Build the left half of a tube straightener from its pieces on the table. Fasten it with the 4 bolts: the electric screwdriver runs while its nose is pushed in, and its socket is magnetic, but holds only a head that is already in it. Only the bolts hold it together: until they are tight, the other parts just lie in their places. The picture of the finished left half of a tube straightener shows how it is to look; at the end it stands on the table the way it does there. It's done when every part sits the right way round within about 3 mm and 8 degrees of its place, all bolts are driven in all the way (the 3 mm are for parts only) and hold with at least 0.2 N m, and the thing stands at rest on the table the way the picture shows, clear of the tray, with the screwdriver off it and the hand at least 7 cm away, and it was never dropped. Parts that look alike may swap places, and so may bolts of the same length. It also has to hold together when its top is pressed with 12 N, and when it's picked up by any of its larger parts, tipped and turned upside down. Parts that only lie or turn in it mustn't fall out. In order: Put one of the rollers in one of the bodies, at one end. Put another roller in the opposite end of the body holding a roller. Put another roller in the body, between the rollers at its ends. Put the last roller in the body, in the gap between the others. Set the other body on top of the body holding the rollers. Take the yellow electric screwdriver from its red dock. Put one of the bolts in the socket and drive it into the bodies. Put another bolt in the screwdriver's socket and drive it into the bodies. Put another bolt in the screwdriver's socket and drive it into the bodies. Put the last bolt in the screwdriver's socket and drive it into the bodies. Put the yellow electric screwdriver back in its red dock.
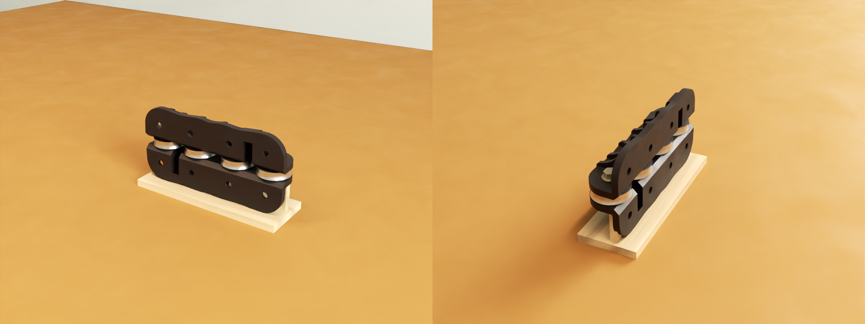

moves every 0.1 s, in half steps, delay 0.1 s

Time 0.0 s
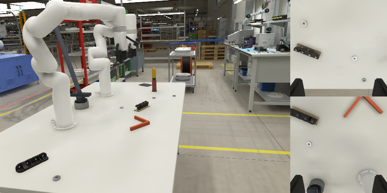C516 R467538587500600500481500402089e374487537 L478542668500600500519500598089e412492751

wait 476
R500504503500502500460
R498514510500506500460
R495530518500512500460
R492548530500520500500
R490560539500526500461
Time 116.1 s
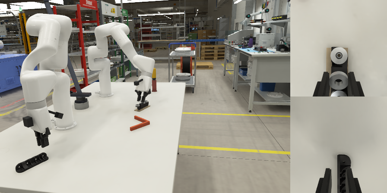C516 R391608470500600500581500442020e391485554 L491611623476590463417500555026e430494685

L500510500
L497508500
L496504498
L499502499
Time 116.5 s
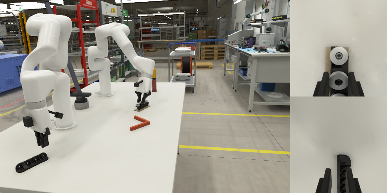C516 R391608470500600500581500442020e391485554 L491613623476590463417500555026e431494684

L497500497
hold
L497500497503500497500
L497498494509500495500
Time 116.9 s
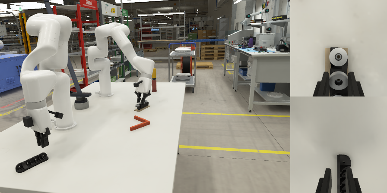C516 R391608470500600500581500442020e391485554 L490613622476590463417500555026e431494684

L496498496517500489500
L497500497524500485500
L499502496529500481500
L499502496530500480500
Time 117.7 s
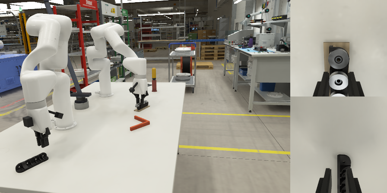C516 R391608470500600500581500442020e391485554 L489613621496600493417501555026e422495679

hold
hold
hold
hold
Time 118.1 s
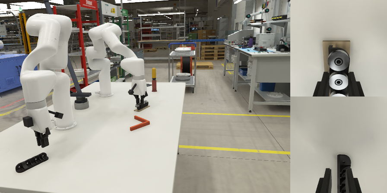C516 R391608470500600500581500442020e391485554 L489614621500600500417500555026e420497677

hold
L500500500500500500515
L500500500500500500512
hold
hold
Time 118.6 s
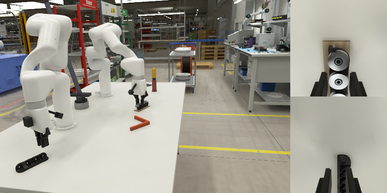C516 R391608470500600500581500442020e391485554 L489614621500600500417500555036e420497677

hold
hold
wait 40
R500508500
R500518500
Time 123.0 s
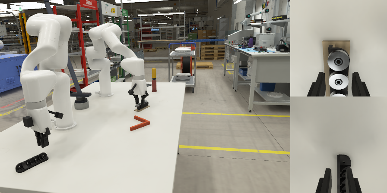C516 R391608470500600500581500442020e391485554 L489614621500600500417500555038e420497677

R501530501
R503532500
R503534503
R500530500499500501500
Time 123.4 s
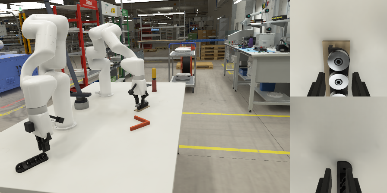C516 R391614471500600501581500442020e389485549 L489614621500600500417500555038e420497677

R499528501
R500522500
R501514499
hold
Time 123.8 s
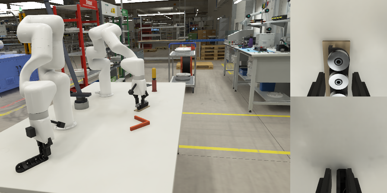C516 R391620471500600500581501442020e385485543 L489614621500600500417500555038e420497677

hold
R499500501500500500480
hold
hold
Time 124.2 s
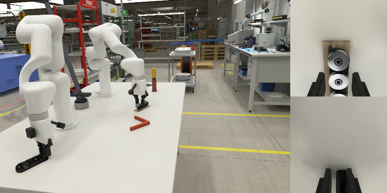C516 R391620471500600500581500442017e384486542 L489614621500600500417500555038e420497677

hold
hold
hold
hold
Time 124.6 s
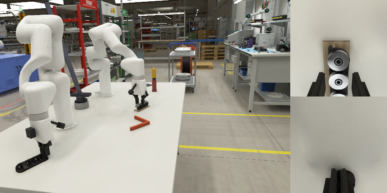C516 R391620471500600500581500442005e384486542 L489614621500600500417500555038e420497677

hold
hold
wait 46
R500492500 L500492500
R500476500 L500476500
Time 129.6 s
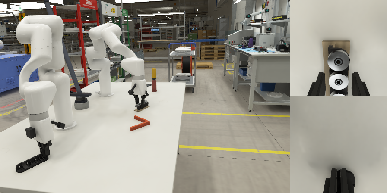C516 R391620471500600500581500442004e384486542 L489614621500600500417500555038e420497677

R500452500 L504452504
R503428503500498500500e539496576 L504430513504498502500
R517422517500486500500 L510426534514490503520
R534430542500470500500 L515440563525482506500
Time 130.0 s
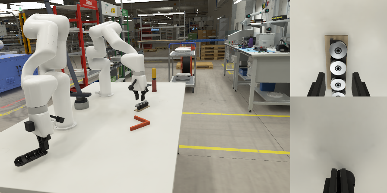C516 R391611471500600500582500442004e391485552 L490605622500600501416500555038e419493683

R549456566503456500500 L524460593537476509500e503502494
R557478575501450499500 L529468600539474510500
R564492585503444500500e489528599 L528472605542472507500
R561500585503444500500 L531476605542472504500
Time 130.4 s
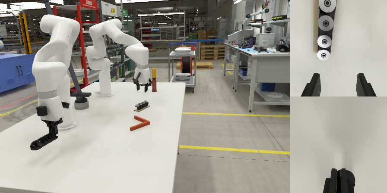C516 R401601483500600499595500469004e397489576 L494594639493597522409485539055e420492685

R560502586501442499500 L531478603542474504500e511528454
R560502584501444499500 L531480603544474503500
R564498585501442499500e433536566 L533478604545474501500
R563500586503444500500 L534480603545476498500
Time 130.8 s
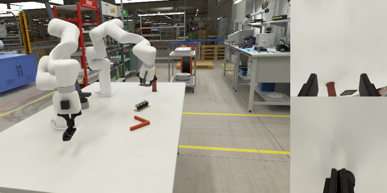C516 R414600501499600499600501510004e389496596 L500589661484587547404475514058e422497677

R563500586501444499500e420528532 L534482603547478497500
R563496586501444499500 L534484600545480496500
R566494587503442500500 L537486600547482494500e531554451
R569496584503442500500 L540488600548484493500
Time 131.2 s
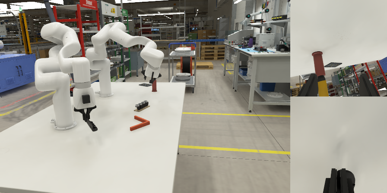C516 R428600519500600499587501549004e372503604 L508585682476568569403476490058e428505668

R566496581503444500500e458486468 L543498592547486491500
R567492582501442499500 L554502592547486488500
R567492582501442499500 L553512582543490490500
R566496584501444499500e497472459 L546518572534494492500e549574479
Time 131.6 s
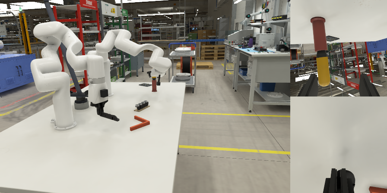C516 R442599537499600499559501581004e363502599 L517584703470542586405489472058e438519659

R564498585501444499500 L531524567524496494500
R560498581500444500500 L511522561514500495500
R561496585500442500500e527468458 L496516554
R563496584501444499500 L491510537503502500500
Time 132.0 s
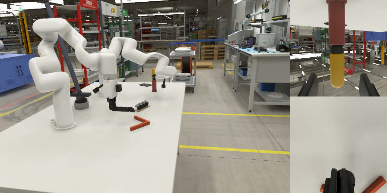C516 R455598555499600499521501598004e364496591 L524588718468527591406500467058e446531657

R564496585501444499500 L494504520
R563496581500444500500 L496504507
R562496582501444499500e561474451
R560496581501446499500
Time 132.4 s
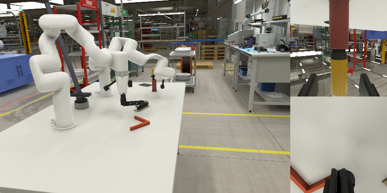C516 R469598573499600499478500598004e374490583 L523589723469526591405500468058e446530657

R559498579500446500500
R552500569500454500500e584486412
R547498561501460499500e600496361
R549496561503458497500
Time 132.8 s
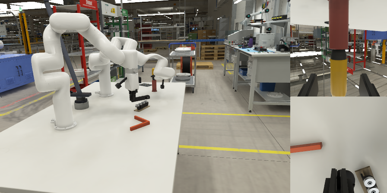C516 R481597589498600499443500582004e391486567 L522589723469526592405500468058e445530657

R552502564500456497500
R544518555499462499500
R533530543500472500500 L500500500
R518534522500484500500
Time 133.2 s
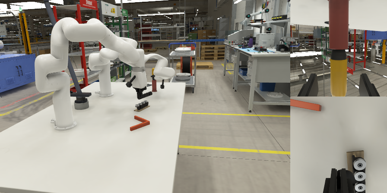C516 R491598603500600500421500561004e414492544 L522589723469526592405500468058e445530657

R508528512
R501516504
hold
R497502500
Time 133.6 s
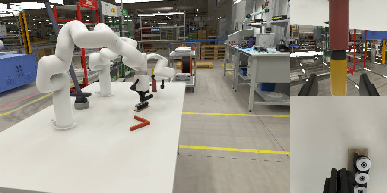C516 R494604606500600500417500556004e422496543 L522589723469526592405500468058e445530657

hold
hold
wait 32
R497500500
R489504505
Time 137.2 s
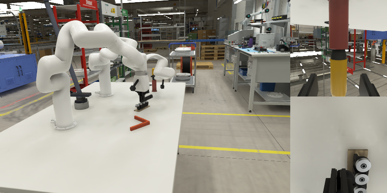C516 R493604606500600500417500556004e421496543 L522589723469526592405500468058e445530657

R478506512
R468510516501498501500
R468510516
R476514512500500503500
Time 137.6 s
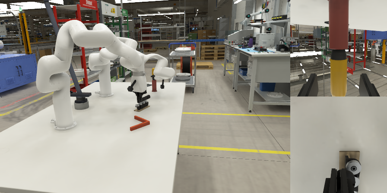C516 R488606608499600500417499555004e420495544 L522589723469526592405500468058e446530657

R486514508
R493516504
R497514503
R499510501
